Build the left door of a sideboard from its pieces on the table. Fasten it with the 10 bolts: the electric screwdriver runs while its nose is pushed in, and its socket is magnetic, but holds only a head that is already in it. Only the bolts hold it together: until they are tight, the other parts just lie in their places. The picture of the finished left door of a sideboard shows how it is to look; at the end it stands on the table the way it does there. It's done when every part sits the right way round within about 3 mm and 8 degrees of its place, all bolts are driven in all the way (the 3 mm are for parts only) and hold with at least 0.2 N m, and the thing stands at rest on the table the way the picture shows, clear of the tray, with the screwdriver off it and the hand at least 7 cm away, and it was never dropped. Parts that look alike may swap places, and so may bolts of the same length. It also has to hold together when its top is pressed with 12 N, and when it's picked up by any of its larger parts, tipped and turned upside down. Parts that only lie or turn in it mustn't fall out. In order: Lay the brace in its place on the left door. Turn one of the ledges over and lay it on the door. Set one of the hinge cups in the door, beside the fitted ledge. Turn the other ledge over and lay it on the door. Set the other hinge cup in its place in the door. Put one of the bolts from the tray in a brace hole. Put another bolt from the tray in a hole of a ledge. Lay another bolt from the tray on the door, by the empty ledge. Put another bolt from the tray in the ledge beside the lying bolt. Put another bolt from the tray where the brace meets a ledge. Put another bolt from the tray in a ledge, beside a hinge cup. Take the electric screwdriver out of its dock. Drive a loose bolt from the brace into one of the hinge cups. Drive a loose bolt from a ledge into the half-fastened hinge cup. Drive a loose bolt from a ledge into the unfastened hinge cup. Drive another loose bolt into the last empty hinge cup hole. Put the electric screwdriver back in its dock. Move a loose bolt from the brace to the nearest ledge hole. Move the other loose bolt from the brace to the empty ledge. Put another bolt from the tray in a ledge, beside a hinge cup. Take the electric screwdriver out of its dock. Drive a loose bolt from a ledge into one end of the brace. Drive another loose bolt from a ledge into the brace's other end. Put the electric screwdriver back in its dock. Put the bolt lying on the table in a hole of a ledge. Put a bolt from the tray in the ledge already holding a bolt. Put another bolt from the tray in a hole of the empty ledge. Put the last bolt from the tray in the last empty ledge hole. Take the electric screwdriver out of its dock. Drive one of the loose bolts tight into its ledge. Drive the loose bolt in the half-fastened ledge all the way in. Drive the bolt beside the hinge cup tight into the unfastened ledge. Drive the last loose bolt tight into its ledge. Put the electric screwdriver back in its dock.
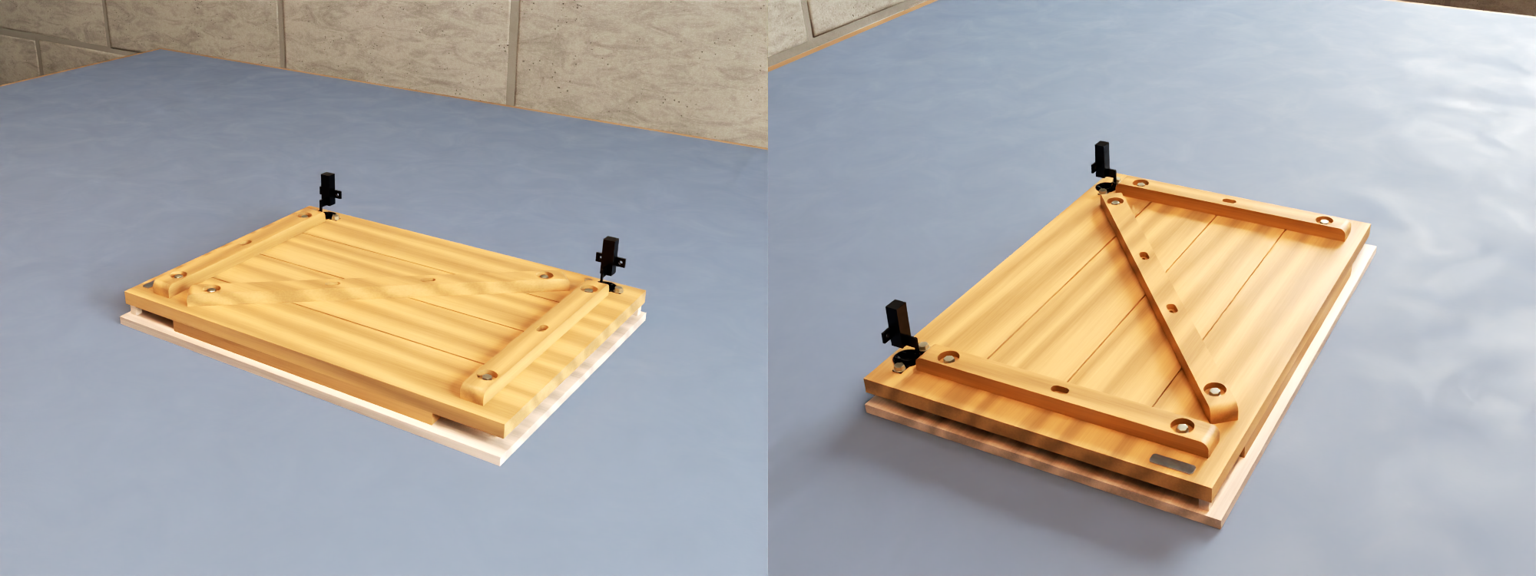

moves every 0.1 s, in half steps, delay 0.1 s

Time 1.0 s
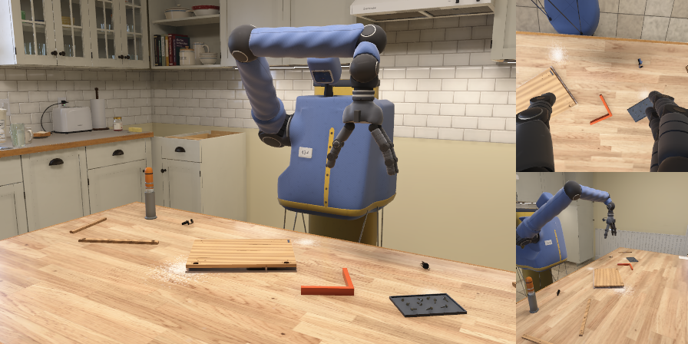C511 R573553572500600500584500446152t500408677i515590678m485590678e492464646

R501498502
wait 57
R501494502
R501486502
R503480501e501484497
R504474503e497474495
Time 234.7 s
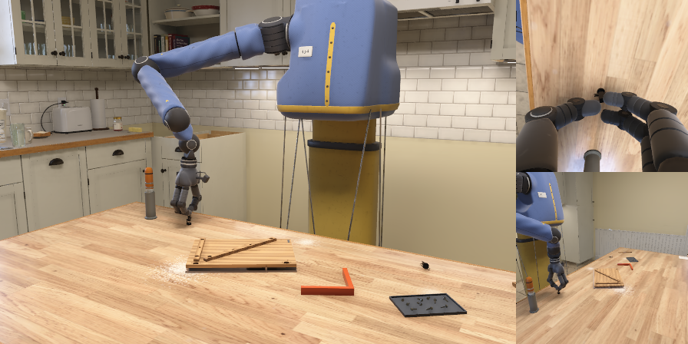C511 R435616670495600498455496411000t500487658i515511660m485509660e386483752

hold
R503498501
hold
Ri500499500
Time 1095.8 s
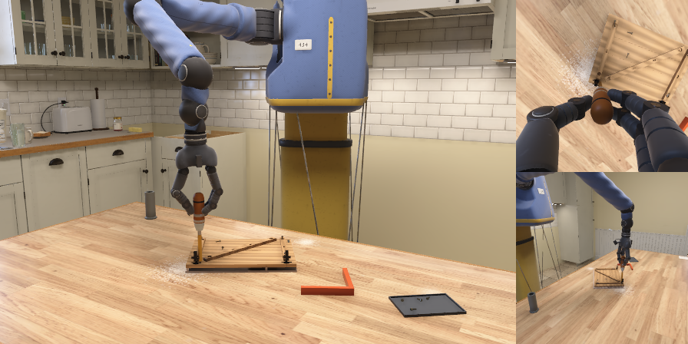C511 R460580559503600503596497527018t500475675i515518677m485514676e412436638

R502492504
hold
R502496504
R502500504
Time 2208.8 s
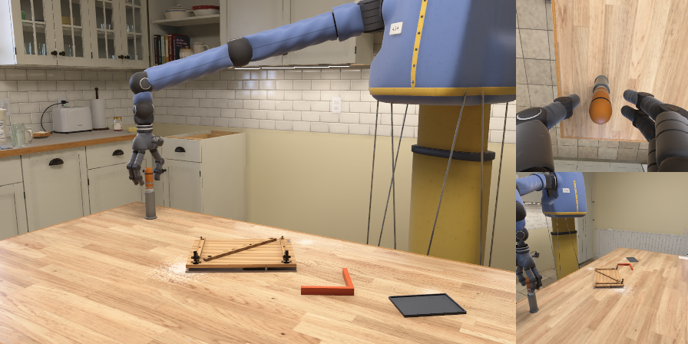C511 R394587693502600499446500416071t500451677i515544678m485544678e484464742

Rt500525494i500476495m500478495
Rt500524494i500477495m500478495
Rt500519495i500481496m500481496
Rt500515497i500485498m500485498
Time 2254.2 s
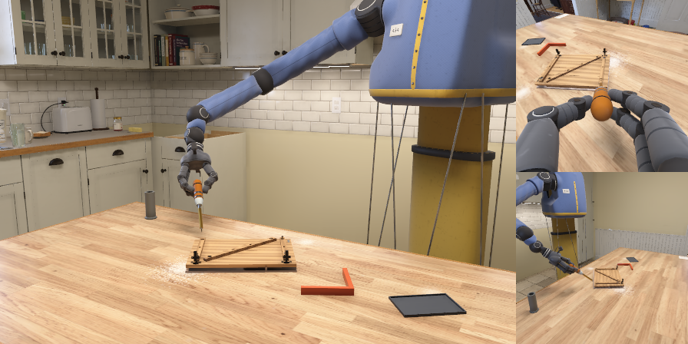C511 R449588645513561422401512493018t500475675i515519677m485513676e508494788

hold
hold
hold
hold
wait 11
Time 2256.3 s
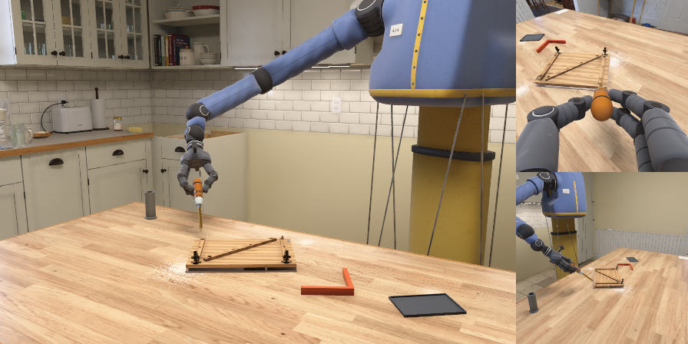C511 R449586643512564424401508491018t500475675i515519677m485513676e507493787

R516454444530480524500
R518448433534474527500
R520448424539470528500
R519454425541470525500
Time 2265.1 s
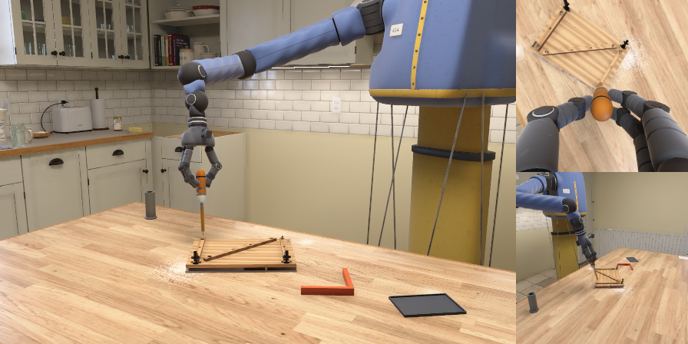C511 R454574616505595469412490453018t500475675i515519677m485513676e487477743

hold
hold
hold
hold
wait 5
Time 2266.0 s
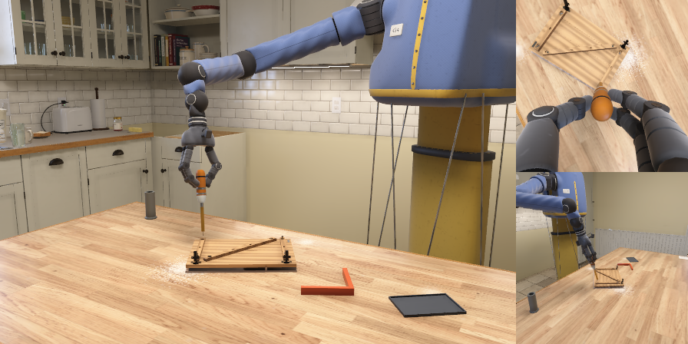C511 R454574616505595469412490453018t500475675i515519677m485513676e487477743

hold
hold
hold
hold
Rm500494498
hold
Ri500476489
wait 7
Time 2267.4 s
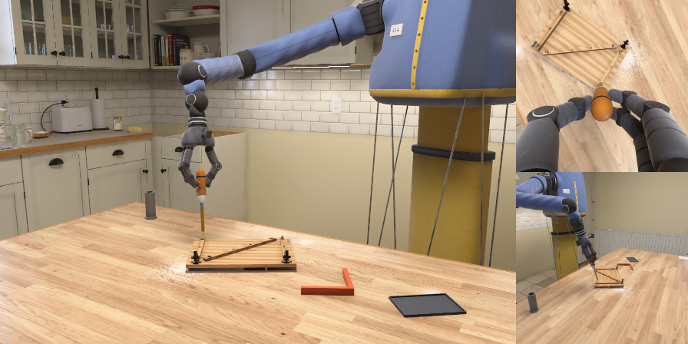C511 R454574616505595469412490453018t500475675i515519677m485513676e487477743

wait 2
R503496500
R500500500
R498504499
R498506499
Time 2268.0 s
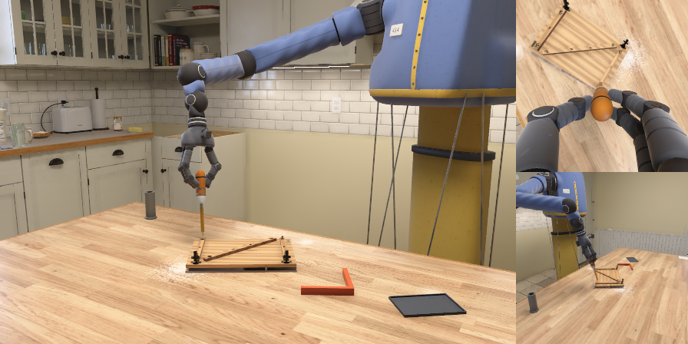C511 R454575616505595469412490453018t500475675i515519677m485513676e488477743

R501506498
R501506498
R501504498
hold
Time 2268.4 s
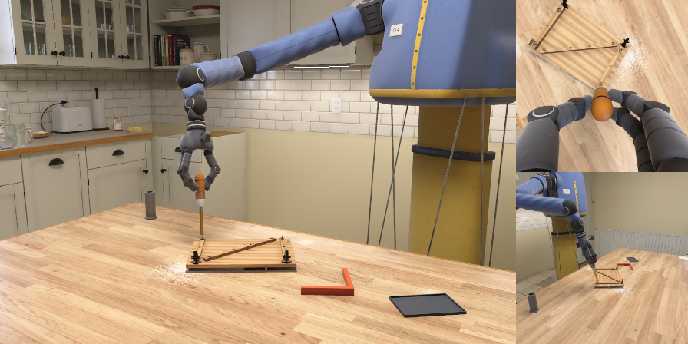C511 R454577616506595469412490453018t500475675i515519677m485513676e488478742

R503498500
R503500500
hold
R501498498
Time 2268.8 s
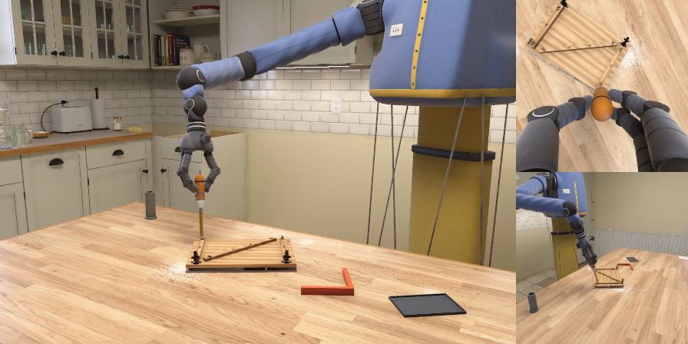C511 R453578616505595469412490453018t500475675i515519677m485513676e488479742

R503496500
hold
hold
hold
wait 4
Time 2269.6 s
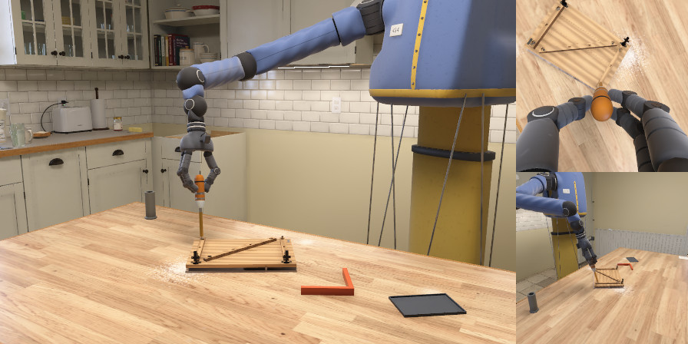C511 R453578616505595469412489453018t500475675i515519677m485513676e488479742

hold
hold
hold
hold
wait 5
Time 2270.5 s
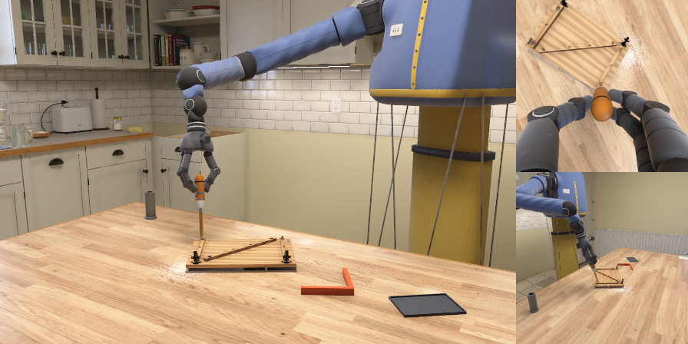C511 R453578616505595469412489453018t500475675i515519677m485513676e488479742

hold
hold
hold
hold
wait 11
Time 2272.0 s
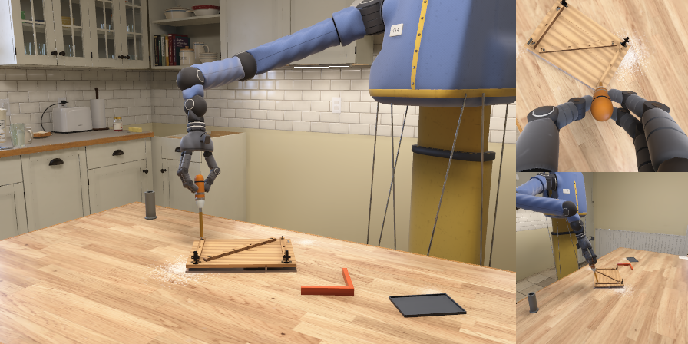C511 R453578616505595469412489453018t500475675i515519677m485513676e488479742

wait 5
R503496502
hold
R503496502
hold
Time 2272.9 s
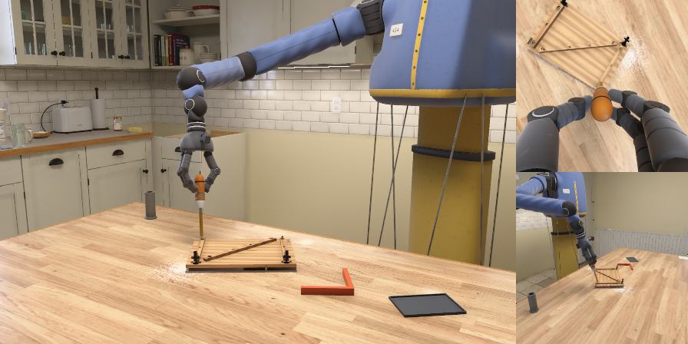C511 R453578616505595469412489453018t500475675i515519677m485513676e488479742

R503494502
R505494504
hold
R503498502
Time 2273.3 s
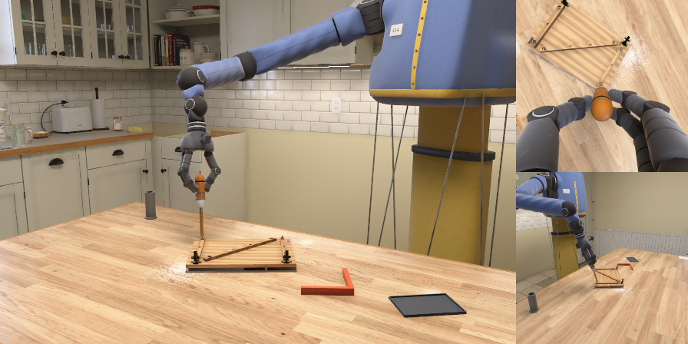C511 R454578617505595469412489453018t500475675i515519677m485513676e488479743

hold
R504498501
R504496501
R506496499502500501500
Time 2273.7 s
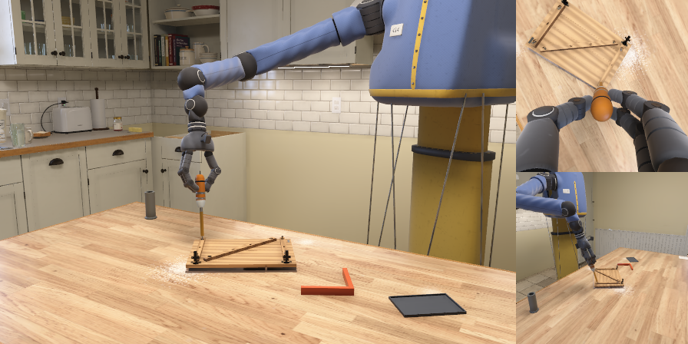C511 R454578617505595469412489453018t500475675i515519677m485513676e488479743

R504494495504500501500
R505494491506500502500
R504494488506500502500
R504494488507500501500
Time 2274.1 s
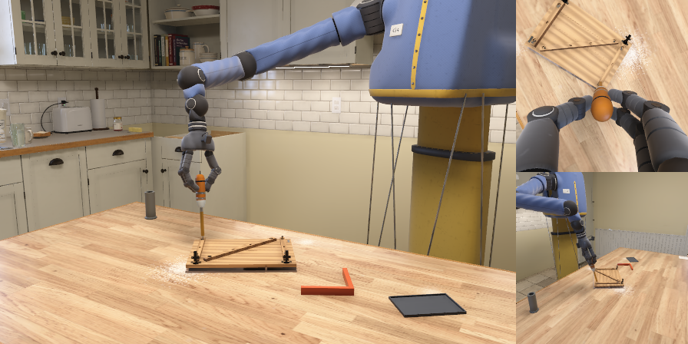C511 R454578616504596472412490453018t500475675i515519677m485513676e488478741

R504496488507500501500
R506496487507500501500
R503496500500500500500
hold
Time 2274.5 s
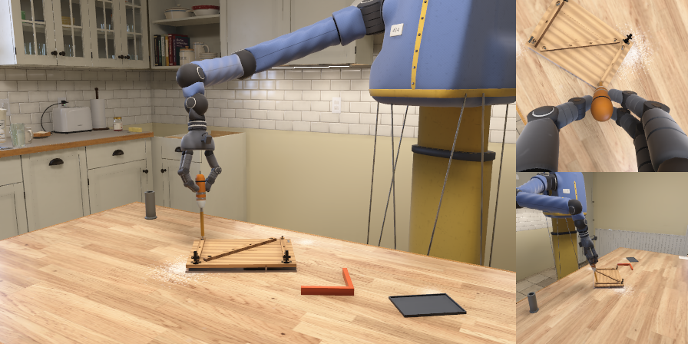C511 R454577614504597476413492452018t500475675i515519677m485513676e487477735

hold
R503496500
R503496500
hold
hold
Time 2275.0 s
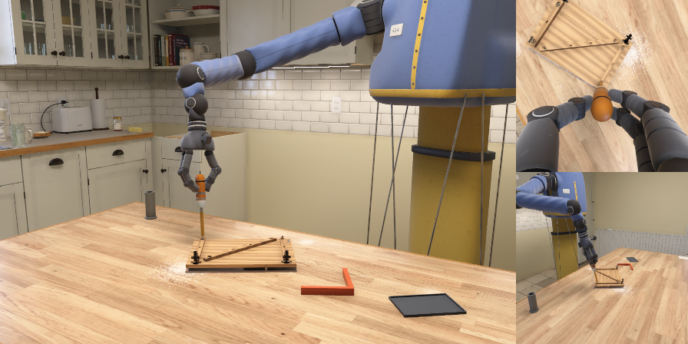C511 R454578615505597475413492452018t500475675i515519677m485513676e487478736

hold
hold
hold
hold
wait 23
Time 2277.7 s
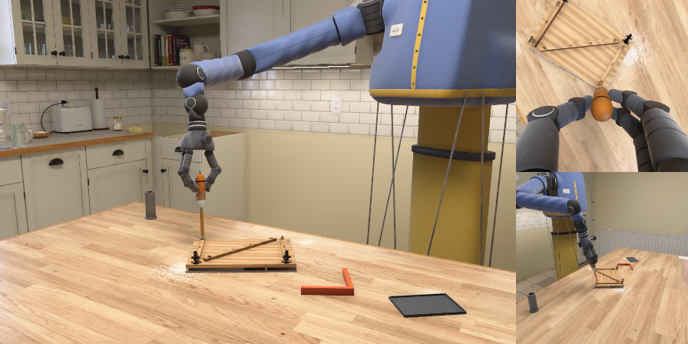C511 R454578615505597475413492452018t500475675i515519677m485513676e487478737

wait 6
R503494500
R502488501
R502486504496500502500
R503488505492500501500
